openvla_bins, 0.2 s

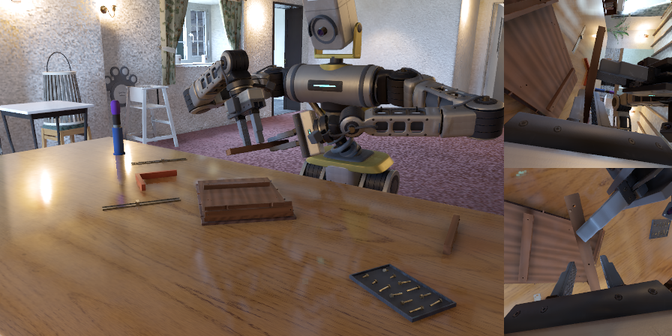R 3 -69 1092, 23 97 -5, 57 -18 -80, 45. L 57 -62 1116, -89 24 40, -24 -97 5, 13. Base. Camera 1151, 0 -97 -26

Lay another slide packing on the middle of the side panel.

129 131 127 128 128 128 104 128 128 128 128 128 128 0 128 128 128
